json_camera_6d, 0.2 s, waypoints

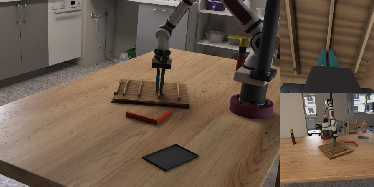R 81 -17 1701, -7 94 32, 100 8 -4, 5. Camera 567, 6 -94 -32
{"arm": {"position": [0.081, -0.017, 1.701], "rotation": [0.061, -0.319, 0.946, 0.996, 0.082, -0.036], "gripper": 0.005}}

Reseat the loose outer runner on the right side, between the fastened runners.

{"arm": {"position": [0.080, -0.017, 1.700], "rotation": [0.061, -0.319, 0.946, 0.996, 0.083, -0.036], "gripper": 0.000}}
